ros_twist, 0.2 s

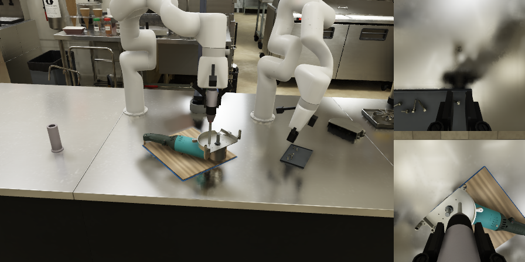R 505 59 268, 18 1 -98, 0 -100 -1, 38. L 348 411 59, -10 -18 -98, -86 50 0, 15. Camera 1468 48 674, -88 -3 -48, -5 100 3

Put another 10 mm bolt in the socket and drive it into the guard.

right_twist: {linear: {x: 0.000, y: 0.000, z: 0.012}, angular: {x: 0.00, y: 0.00, z: 0.00}}
right_gripper: {position: 0.000}
left_twist: {linear: {x: 0.000, y: 0.000, z: 0.000}, angular: {x: 0.00, y: 0.00, z: 0.00}}
left_gripper: {position: 0.015}
